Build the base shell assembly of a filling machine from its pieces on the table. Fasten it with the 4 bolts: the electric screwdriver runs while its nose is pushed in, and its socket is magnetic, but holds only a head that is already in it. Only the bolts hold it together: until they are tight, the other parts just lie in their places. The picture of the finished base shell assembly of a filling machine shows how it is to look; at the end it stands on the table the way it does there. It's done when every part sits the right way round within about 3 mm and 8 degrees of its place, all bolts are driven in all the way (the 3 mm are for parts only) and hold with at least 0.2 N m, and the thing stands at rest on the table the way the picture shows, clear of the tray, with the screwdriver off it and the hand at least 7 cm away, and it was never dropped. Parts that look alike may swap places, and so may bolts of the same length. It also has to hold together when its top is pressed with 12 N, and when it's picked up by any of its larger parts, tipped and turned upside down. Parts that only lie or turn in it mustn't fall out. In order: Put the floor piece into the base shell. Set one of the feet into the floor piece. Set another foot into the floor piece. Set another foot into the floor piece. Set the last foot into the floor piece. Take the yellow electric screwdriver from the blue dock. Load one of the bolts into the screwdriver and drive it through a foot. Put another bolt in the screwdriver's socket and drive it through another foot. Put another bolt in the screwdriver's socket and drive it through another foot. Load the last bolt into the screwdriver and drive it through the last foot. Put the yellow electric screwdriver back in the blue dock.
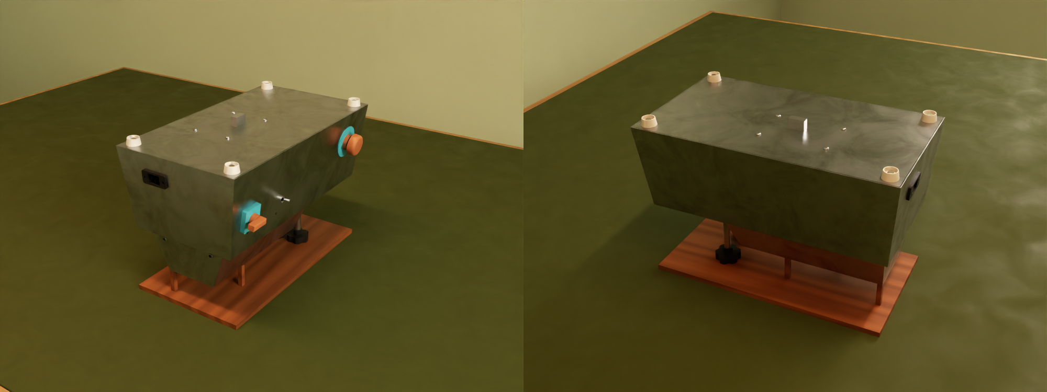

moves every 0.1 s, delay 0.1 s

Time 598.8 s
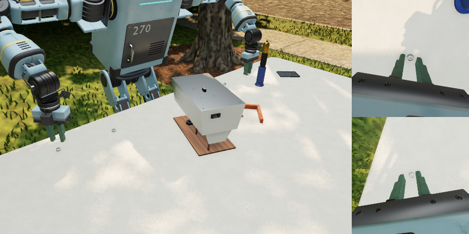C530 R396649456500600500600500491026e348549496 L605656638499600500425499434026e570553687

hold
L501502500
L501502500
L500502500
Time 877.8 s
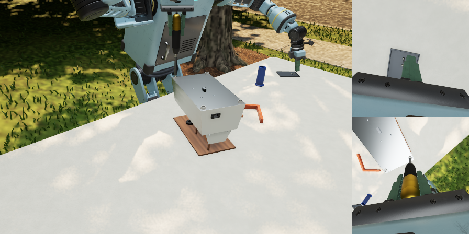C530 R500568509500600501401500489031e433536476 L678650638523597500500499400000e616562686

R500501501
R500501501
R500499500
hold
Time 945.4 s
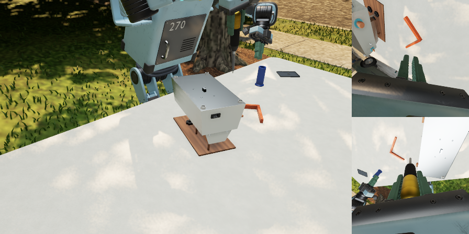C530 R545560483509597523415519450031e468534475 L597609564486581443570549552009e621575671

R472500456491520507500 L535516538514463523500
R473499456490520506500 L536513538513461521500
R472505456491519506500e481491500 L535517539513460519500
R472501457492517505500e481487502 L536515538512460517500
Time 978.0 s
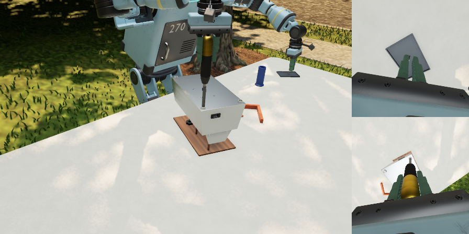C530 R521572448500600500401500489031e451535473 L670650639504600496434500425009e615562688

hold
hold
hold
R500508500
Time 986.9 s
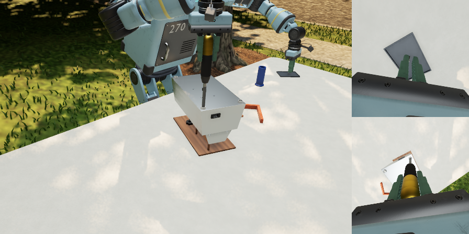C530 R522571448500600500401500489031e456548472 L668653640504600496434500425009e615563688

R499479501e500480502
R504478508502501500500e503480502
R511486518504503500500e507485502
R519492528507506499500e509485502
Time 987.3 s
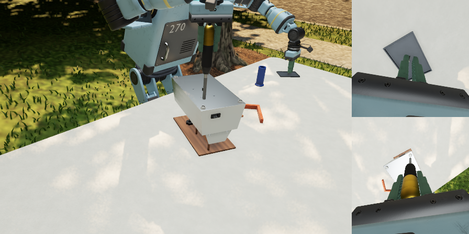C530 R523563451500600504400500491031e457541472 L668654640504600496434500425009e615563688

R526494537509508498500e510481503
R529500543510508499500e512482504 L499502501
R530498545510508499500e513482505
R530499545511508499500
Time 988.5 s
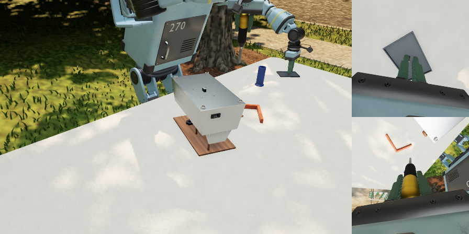C530 R561562506514589544404500529031e479535477 L668654640504600496434500425009e615563688

R512499518505504499500
R506499510
R502499503
R500499500501500500500
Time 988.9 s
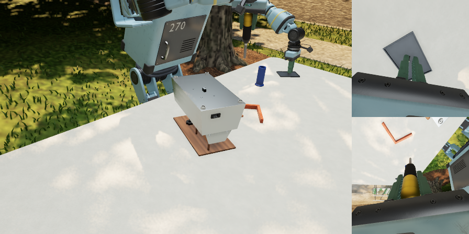C530 R564562512516587548405500532031e482536478 L668654640504600496434500425009e615563688

hold
hold
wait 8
L500500500500501501500
L500501500
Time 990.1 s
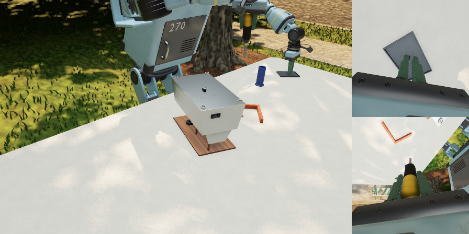C530 R564562511516586548405499532031e482536478 L668654640504600496434500425009e615564687

L501502500
L501504500
L501504499
L501503499
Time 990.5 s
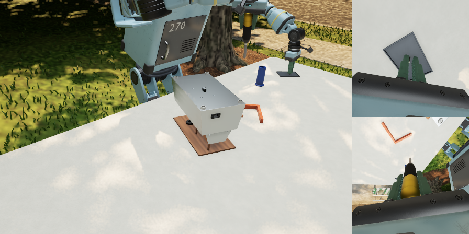C530 R564562511516586548405499532031e482536478 L669655640503600496433499425009e615565687

L502502500
L501502500
L501502500
L501502500
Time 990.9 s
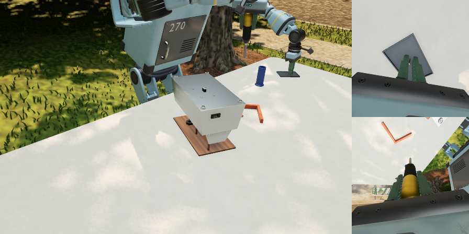C530 R564562511516586548405499532031e482536478 L669656640503600496433499425009e615566686

L501502500
L500502499
L500502499
L501502500
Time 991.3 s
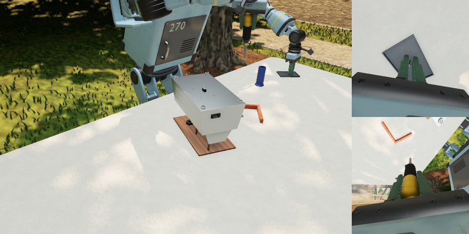C530 R564562511516586548405499532031e482536478 L670657639503600496433499425009e615567686

L500500500
hold
hold
hold
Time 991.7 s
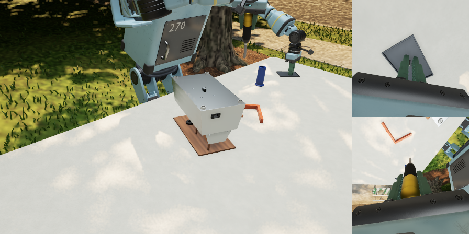C530 R564562511516586548405499532031e482536478 L670657639503600496433499425009e615567686

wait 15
L500500500500500500491
hold
hold
hold
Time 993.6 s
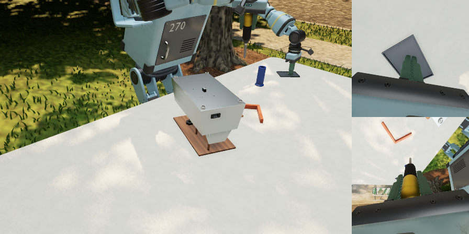C530 R564562511516586548405499532031e482536478 L670657639503600496433499425002e615567686

hold
L499493500500502500500
L499483498500506500500
L493473492498515499500
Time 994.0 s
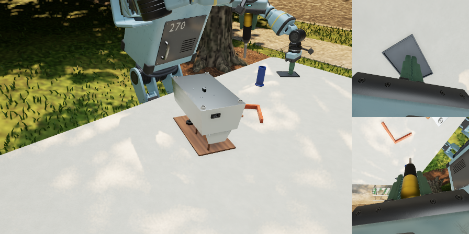C530 R564562511516586548405499532031e482536478 L669653639503600496430499428002e615565687

L484468483496526498500
L475469474495535497500
L469474467493541496500
L467477464493544495500
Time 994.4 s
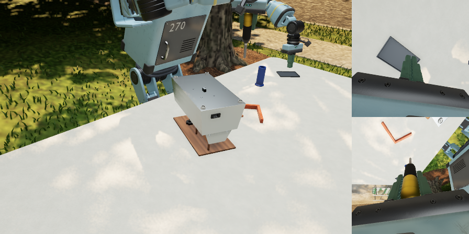C530 R564562511516586548405499532031e482536478 L659640628504599486404500471002e614553691

L468478464493544495500
L468477462492543495500
L466477462492544495500
L465479462493544493500
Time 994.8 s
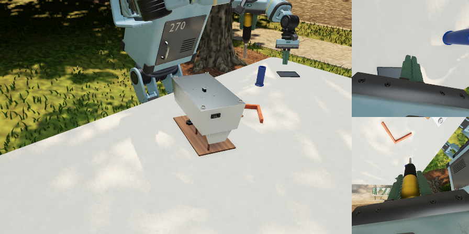C530 R564562511516586548405499532031e482536478 L645630612499597474407508536002e614550691

L465481462492543491500
L465483462491542489500
L463484461490542487500
L463485461489541486500
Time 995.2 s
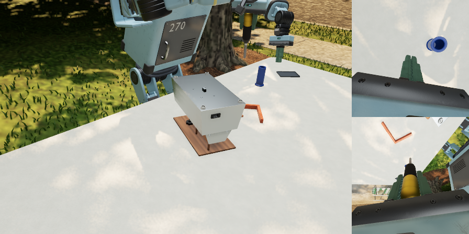C530 R564562511516586548405499532031e482536478 L629623595494593464451529582002e615556689

L462486463489540485500
L463487462488540485500
L464488460488540485500e507530478
L464488460488539483500
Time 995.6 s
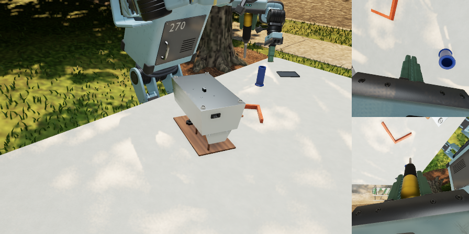C530 R564562512516586548405499532031e482536478 L612617578489587453515548586002e618568682

L465487461488538481500
L465487462487537479500
L464486462486536477500
L463486461485535476500
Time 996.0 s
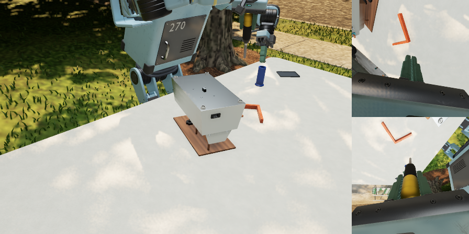C530 R564562511516586548405499532031e482536478 L597611561486581443572548550002e620581667

L463486461485534477500
L464486463486533477500
L466486465486531478500
L471488469488527481500
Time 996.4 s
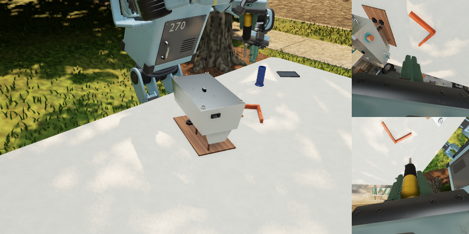C530 R564562511516586548405499532031e482536478 L581605545482573434597523498002e621588648

L475491475490523484500
L482493482492517489500
L488495488494512492500
L494497494497507496500
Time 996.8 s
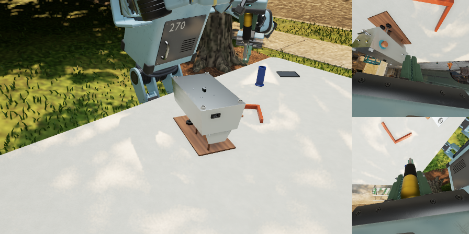C530 R564562511516586548405499532031e482536478 L573602536476568431595502469002e621589638

L498499498
L499500500500500500500
hold
hold
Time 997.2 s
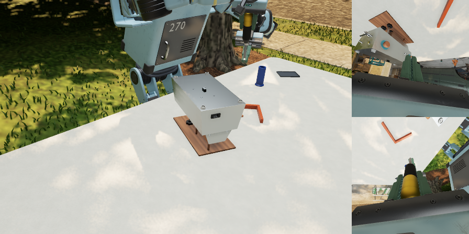C530 R564562511516586548405499532031e482536478 L572602536476568431595501467002e621589637

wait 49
R500499501
R500500502
R501501504
R501501504
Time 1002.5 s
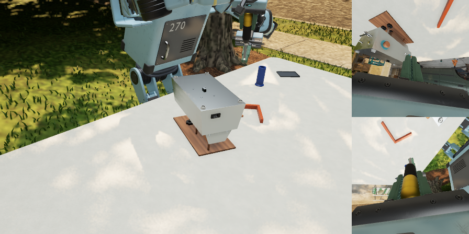C530 R564562512516586548405499532031e482536478 L572602536476568431595501467002e621589637

R501501504
R501502505
R501502504
R501501503 L500499500
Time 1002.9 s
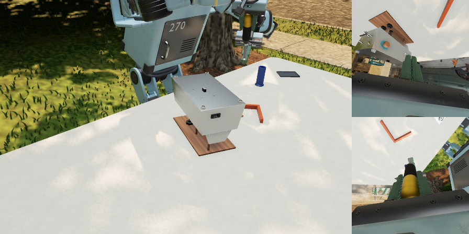C530 R565563514516586548405499532031e482537478 L572602536476568431595501467002e621589637

R501501502
R500501502
R500501502
R500501501
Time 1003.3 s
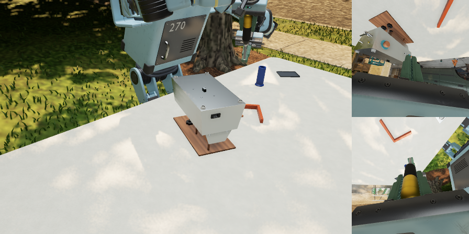C530 R565564515516586548405499532031e483537478 L572602536476568431595501467002e621589637

R500501501
hold
R500501500
hold
R500499500 L500499500
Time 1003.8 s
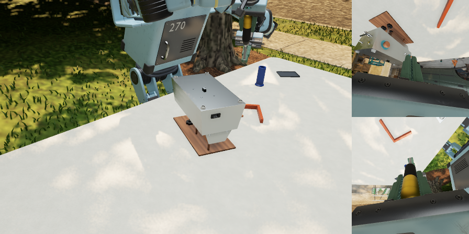C530 R565565515516586548405500532031e482537478 L572602536476568431595501467002e621589637

hold
hold
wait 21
R500500501
R501500502
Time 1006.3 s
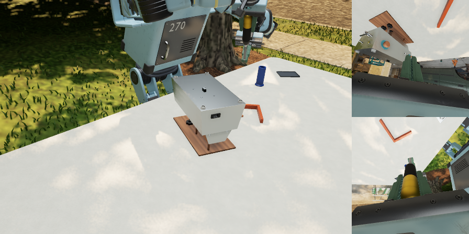C530 R565564515516586548405500532031e483537478 L572602536476568431595501467002e621589637

R502500501
R502500500
R501501499
R500501498
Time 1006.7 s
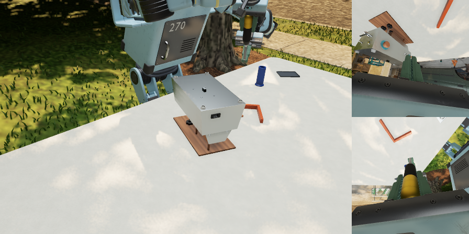C530 R566564515515586548405499532031e483537478 L572602536476568431595501468002e621589637

R498501499
R497501500
R497501501
R498500502
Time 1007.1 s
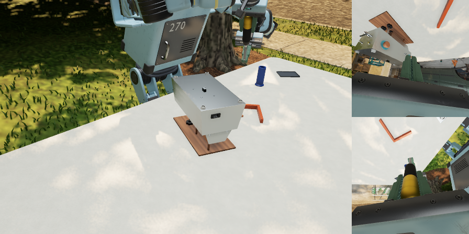C530 R565565515517586549405500532031e482538478 L572602536476568431594501467002e621589637

R499499503
R500499503
R502499502
R503500501
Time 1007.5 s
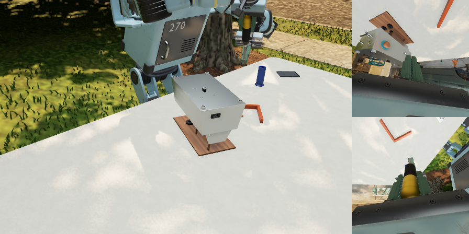C530 R565564516517586548406500533031e482537478 L572602536476568431594501467002e621589637

R503500500
R502500499
R499501499
R498501500
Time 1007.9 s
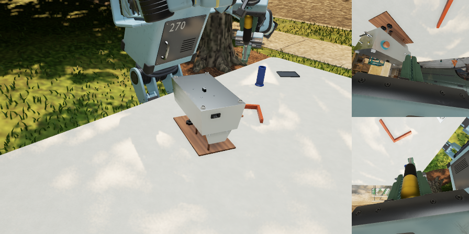C530 R566564515515586548405499532031e483538478 L572602536476568431595501468002e621589637

hold
hold
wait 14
R500500501500499500500
R500500501498491496500
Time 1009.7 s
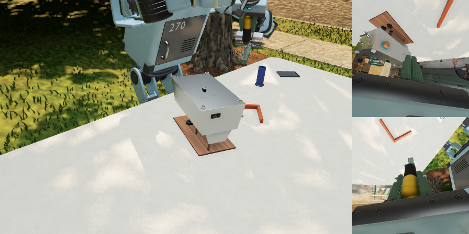C530 R565565515516586548405500532031e483538478 L572602536476568431595501467002e621589637

R500500501497482491500
R500501501496478488500
R500501501496477488500
R500500501496477488500
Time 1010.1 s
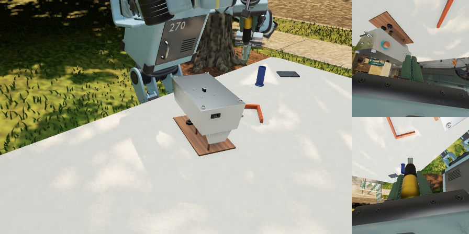C530 R565565515516586548401514506031e484540478 L572602536476569431595501467002e621589637

R500501501496477488500
R500501501496477488500e500504500
R500501500496478488500
R499500500496478488500
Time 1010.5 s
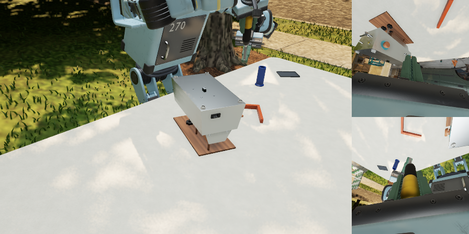C530 R565565515515586548410532471031e485542478 L572602536476569431595501467002e621589637

R500501500496478488500
R500500500496477488500
R500499500496477488500
R500499501496477488500
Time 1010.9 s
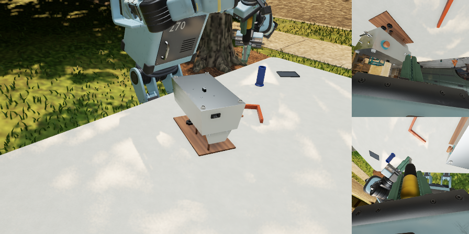C530 R565565515515586548433545441031e486545478 L572602536476568431595501467001e621589637

R500500501496479488500e500502500
R499500500498486492500
hold
R500499500
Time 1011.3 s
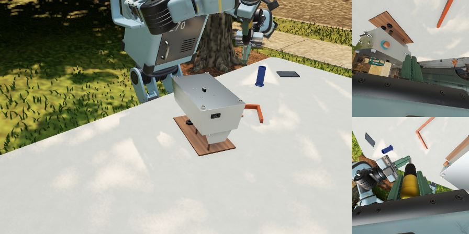C530 R565565515515586548456550425031e486546478 L572602536476568431595501467002e621589637

hold
hold
R500499500500500500500
hold
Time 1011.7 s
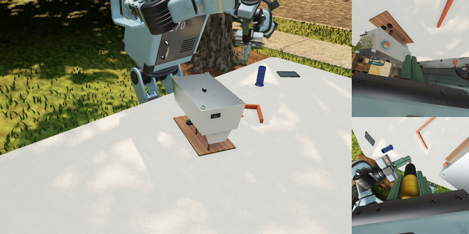C530 R565565515515586548456549425031e486546478 L572602536476568431595501467002e621589637

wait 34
L500501500500500500515
L500501500500500500508
hold
hold
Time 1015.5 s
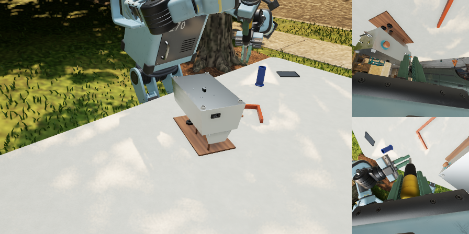C530 R565565515515587548456549425031e486546478 L572602536476568431595501467009e621589637

L500499501
R496493498499502501500 L502494506501500500500
R492487495498505503500 L505488513502498500506
R483487497495514507500 L517484521508492501500
R473492501491524512500 L531484527515486502512
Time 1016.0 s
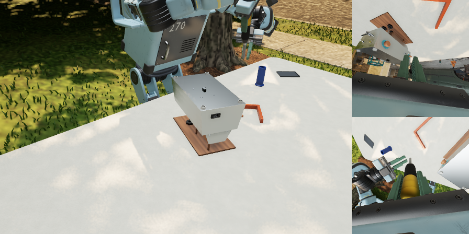C530 R561561514515589543445543428031e483542478 L576598541479572434596503473015e623585640

R466494504487530516500 L539484531520481502500
R463495506486533517500 L543485532522479502506
R465498505486534515500e484472501 L544485532523478502500
R466501504487534512500 L544485532524477502506
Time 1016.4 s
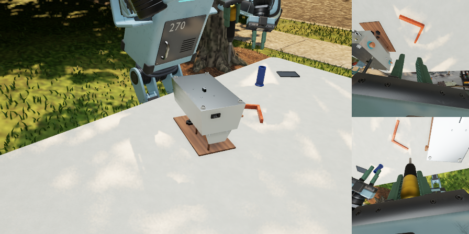C530 R546560516507598516410513459031e476531477 L594591555493589455599510505027e628572643

R469503504489528508500 L544486532524478502500
R472504504491521506500 L545486532523478503505e506471502
R478503505494512504500 L540486529521480502500e506466505
R485501505 L533486525518483501500e504468504
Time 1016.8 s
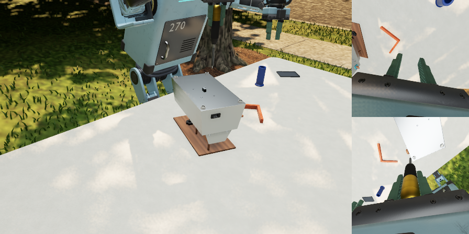C530 R534562518500600501401500489031e470525477 L612585568499599486592506538038e630560645

R491500503 L524489518514487501500e502474502
L516493512509492501500e501482502
L509497506505496500500
L503499502502499500505
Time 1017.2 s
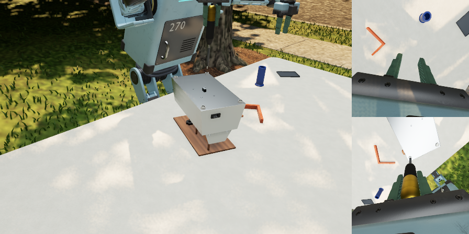C530 R531562519500600501401500489031e469525477 L620581574499600501586501551038e631552645

R501499500500501500500 L500500500500500500500
R500499500
L500500500500500500497
hold
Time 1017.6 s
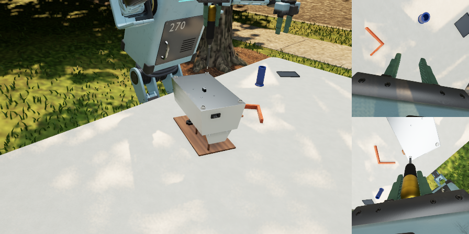C530 R532562519500600501401500490031e469525477 L620581574499600501586501552040e631552645

hold
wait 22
R500501501
R500502502
R500503502
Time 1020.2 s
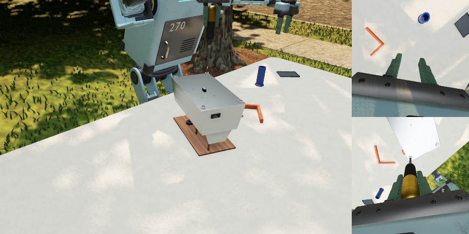C530 R532562519500600501401500490031e469525477 L620581574499600501586501551040e631552645

R500504503
R500504502
R500504501
R500504500
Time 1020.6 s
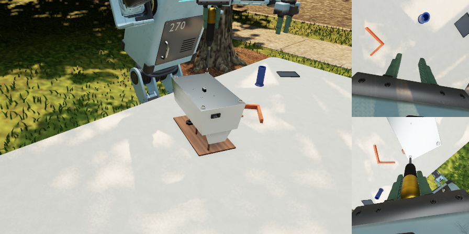C530 R532565520500600501401500490031e470526477 L620581574499600501586501551040e631552645

R499504500
R499504500
R500503500
R501501500
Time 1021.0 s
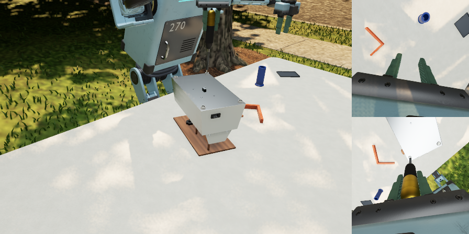C530 R531567520500600501401500490031e469527476 L620581574499600501586501551040e631552645

R501501500
R501501500
R500502500
R500502501
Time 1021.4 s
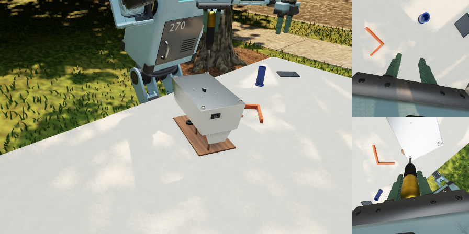C530 R532568520500600501401500490031e470528476 L620581574499600501586501551040e631552645

hold
R499500501
hold
R500500500
